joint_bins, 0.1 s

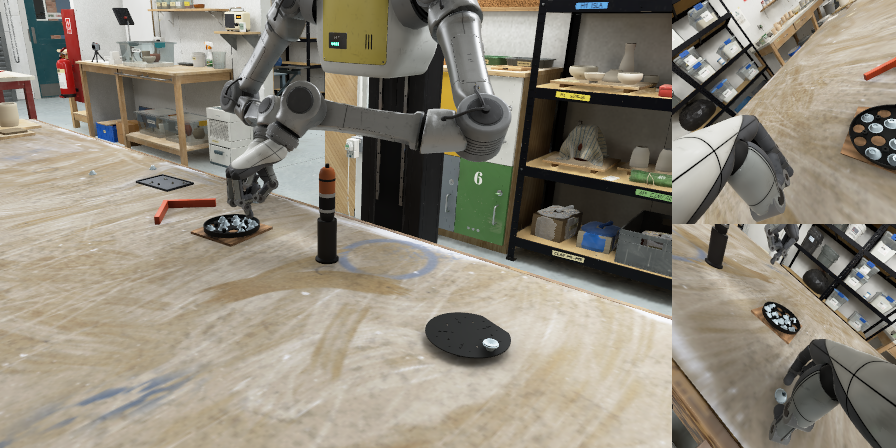R joints 7 43 -73 131 -17 -75 69, 353 -124 18, 1 0 -100, 97 25 1, 17, tips 16 27 122, 17 74 123, 7 47 80, -11 44 71. L joints 29 42 -47 113 28 -67 37, 609 162 104, 0 0 -100, -91 42 0, 0, tips 22 -48 87, 19 -51 134, 7 -48 80, -11 -43 71. Torso joints 782. Base. Camera 1237 966 457, -69 -63 -35, -68 74 1

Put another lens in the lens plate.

128 128 129 125 129 130 128 42 128 128 128 128 128 128 128 128 128 128 128 128 128 128 128 128 128 128 128 0 128 128 128 128 128 128 128 128 128 128 128 128 128 128 128 128
